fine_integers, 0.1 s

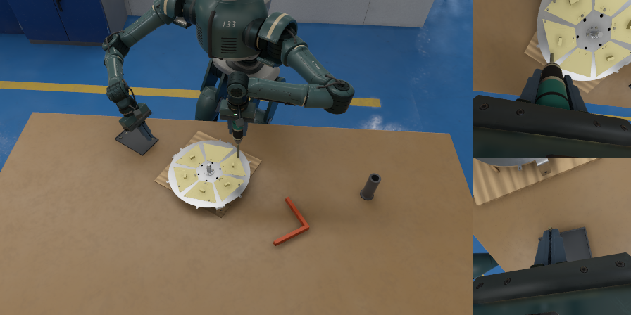R 460 -81 52, -3 47 -88, 100 -3 -5, 2. L 347 249 189, -1 0 -100, 42 -91 0, 36. Base. Camera 1065 728 1173, -50 -34 -80, -56 83 0
46008,-8051,5225,-19704,-18889,-4403,185,34702,24920,18943,-30638,-6807,96,3567,0,0,0

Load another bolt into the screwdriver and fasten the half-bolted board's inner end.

44416,-6236,5864,-17785,-17737,-6213,0,34718,24945,18556,-30661,-6808,39,2236,4,9,5
